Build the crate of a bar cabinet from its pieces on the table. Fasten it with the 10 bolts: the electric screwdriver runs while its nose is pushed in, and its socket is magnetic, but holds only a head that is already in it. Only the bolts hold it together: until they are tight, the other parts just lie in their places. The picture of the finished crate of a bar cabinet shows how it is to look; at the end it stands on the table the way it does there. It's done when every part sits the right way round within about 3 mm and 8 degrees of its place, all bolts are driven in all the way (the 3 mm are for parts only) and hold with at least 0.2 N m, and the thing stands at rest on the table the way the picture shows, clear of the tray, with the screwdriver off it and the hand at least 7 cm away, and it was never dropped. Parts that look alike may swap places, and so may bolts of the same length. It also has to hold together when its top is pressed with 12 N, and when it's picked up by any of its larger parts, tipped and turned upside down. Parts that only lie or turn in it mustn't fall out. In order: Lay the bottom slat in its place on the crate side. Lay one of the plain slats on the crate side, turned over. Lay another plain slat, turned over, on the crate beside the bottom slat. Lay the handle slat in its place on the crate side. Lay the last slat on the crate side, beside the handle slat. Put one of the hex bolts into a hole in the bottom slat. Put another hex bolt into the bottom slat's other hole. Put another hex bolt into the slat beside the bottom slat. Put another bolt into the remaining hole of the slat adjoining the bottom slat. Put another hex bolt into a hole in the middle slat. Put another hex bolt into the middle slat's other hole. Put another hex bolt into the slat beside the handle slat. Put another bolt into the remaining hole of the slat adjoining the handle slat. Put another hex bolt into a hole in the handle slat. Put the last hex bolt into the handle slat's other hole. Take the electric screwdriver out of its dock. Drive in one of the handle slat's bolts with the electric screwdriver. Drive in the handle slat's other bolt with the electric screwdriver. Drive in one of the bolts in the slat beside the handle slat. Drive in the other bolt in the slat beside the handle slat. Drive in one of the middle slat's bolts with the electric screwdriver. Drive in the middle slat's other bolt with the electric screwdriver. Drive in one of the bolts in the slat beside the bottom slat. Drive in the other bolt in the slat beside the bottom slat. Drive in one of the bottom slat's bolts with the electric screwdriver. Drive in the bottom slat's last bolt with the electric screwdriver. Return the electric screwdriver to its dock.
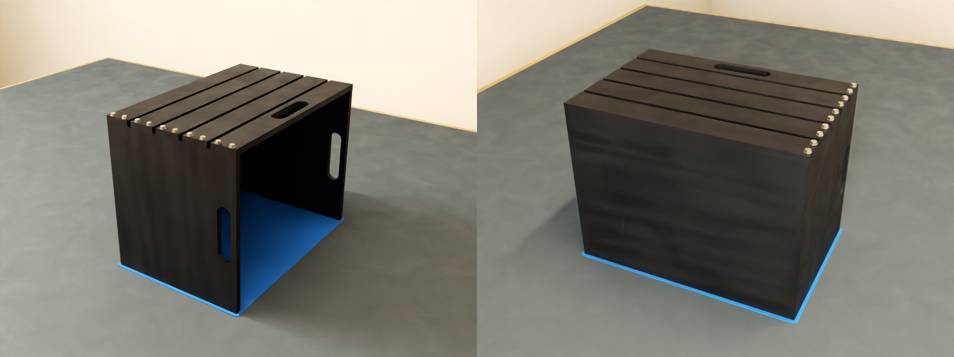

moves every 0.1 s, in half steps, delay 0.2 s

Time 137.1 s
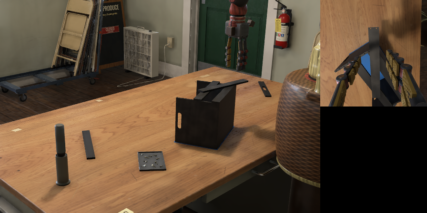C520 R580620723500600500561500421060e627477665

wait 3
R502498498500500500495
R503514497
R503534495498500500486
R502556498
R502566502500500502491
R502556500
R502534498
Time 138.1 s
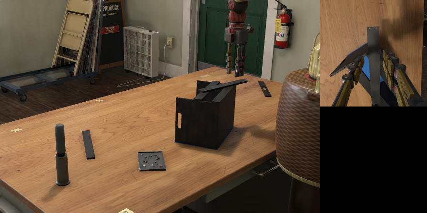C520 R580629723501600499561498421044e624480669

R502514498
R503504497
hold
hold
hold
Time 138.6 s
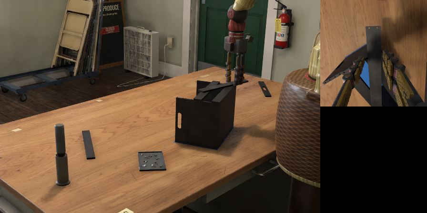C520 R580636723500600499561499421043e621485673

hold
R502496500500500500477
hold
hold
hold
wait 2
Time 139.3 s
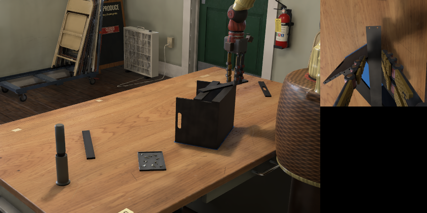C520 R580636723500600499561499421034e621485673

hold
hold
hold
hold
hold
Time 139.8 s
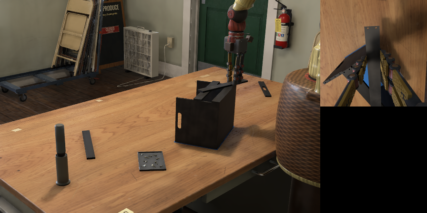C520 R580636723500600499561499421031e621485673

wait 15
R502492500
R504478501
R499462496500496500500
R487448485500484500500
R470448470502468498500
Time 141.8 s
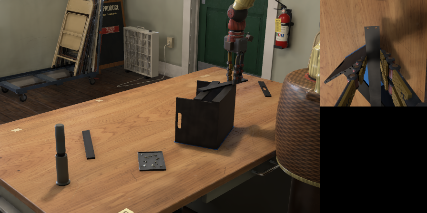C520 R580635723500600499561499421030e622484672

R451466456502454498500
R440490447502446498500
R442516450500448498500
R456530459500458498500
R481536477500478500500
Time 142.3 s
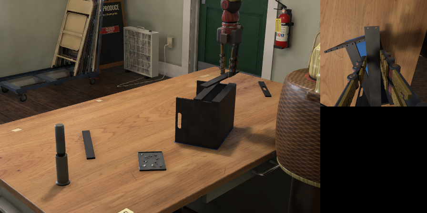C520 R570626714502600502583500444030e621479664

R498528491
R504512499499500504500
hold
R504496501
hold
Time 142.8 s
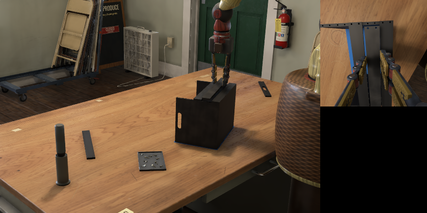C520 R564633709502600502592499461030e615483665

hold
hold
hold
hold
hold
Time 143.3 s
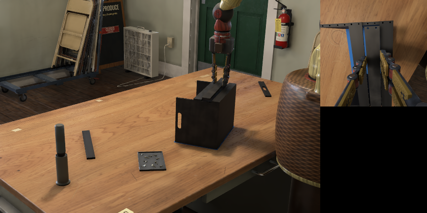C520 R564633709502600502592499461030e615483665

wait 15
R505502507
R508512518
R509516516
R505512507
hold
hold
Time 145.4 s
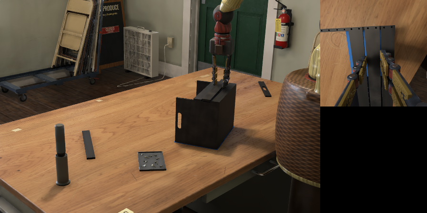C520 R565636712502600502592499461030e614485667

R504498499
hold
hold
hold
hold
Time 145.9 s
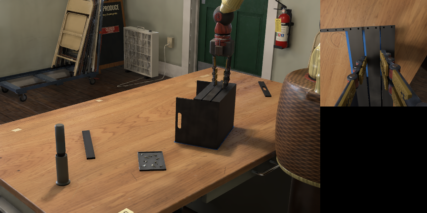C520 R565637712502600502592499461030e613485667

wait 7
R502496500500500500515
R502496500500500500506
hold
hold
R504496499500500500505
R505482497
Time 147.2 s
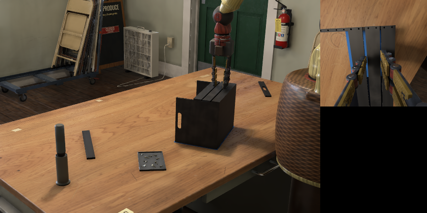C520 R565637712502600502592499461037e613485667

R505468497
R504458499
R502460498
R502472500
hold
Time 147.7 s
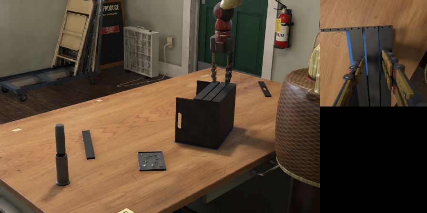C520 R565630711502600502592499461042e617481664

hold
hold
hold
hold
hold
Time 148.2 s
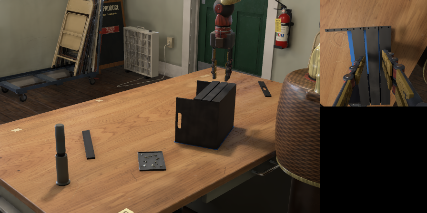C520 R565629711502600502592499461042e617481664

hold
hold
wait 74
B500496500
B500484500
B500469500
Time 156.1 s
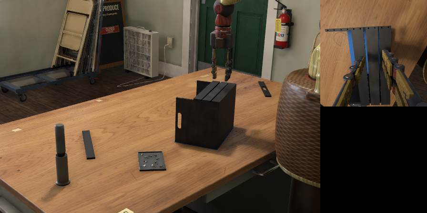C520 R565628711502600502592499461042e617481664

B500457500
B500451500
B500453500
B500462500
B500477499
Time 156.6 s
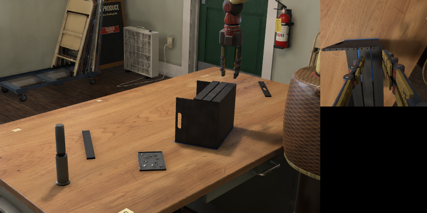C520 R578628724502600502592499461042e629481676

hold
hold
hold
hold
hold
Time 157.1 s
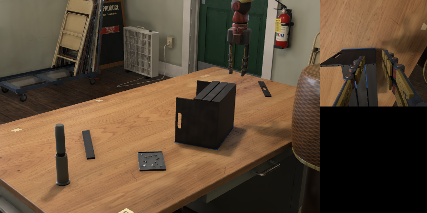C520 R585628731502600502592499461042e636481683

hold
hold
hold
hold
hold
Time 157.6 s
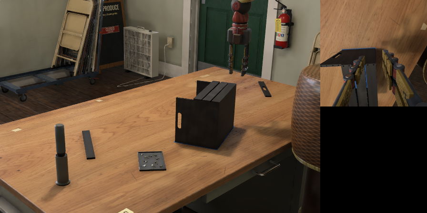C520 R585628731502600502592499461042e637481684

hold
R505496503
R511496515500510500500
R519494533500522500505
R532492557500540500500
